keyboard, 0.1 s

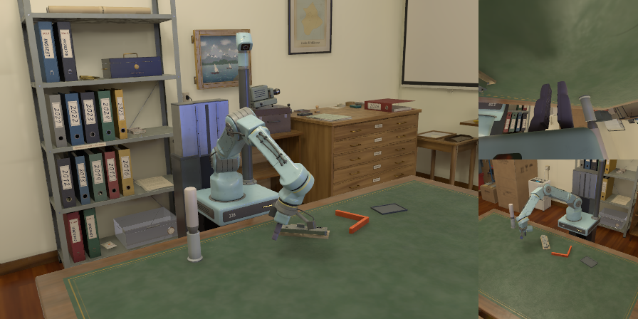R 89 543 1203, -34 94 7, -24 -2 -97, 11. Base. Camera 608, -1 24 97, 100 4 0

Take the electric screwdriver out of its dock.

B 0 -4 0.0
